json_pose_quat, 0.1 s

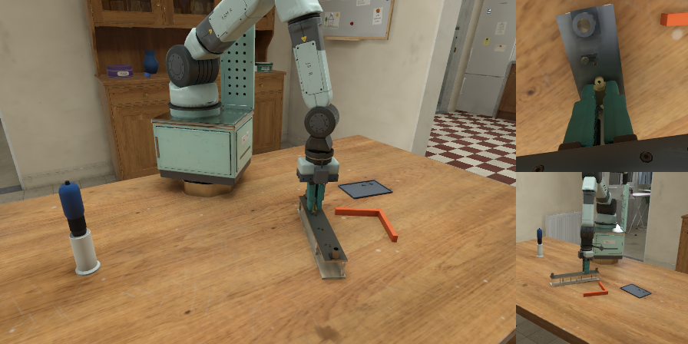R 164 363 66, 1 0 -100, -30 95 0, 11. Camera 911 387 472, -89 -21 -40, -24 97 2
{"arm": {"position": [0.164, 0.363, 0.066], "rotation": [0.005, -0.153, 0.988, 0.001], "gripper": 0.011}}

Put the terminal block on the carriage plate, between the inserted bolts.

{"arm": {"position": [0.164, 0.363, 0.063], "gripper": 0.000}}
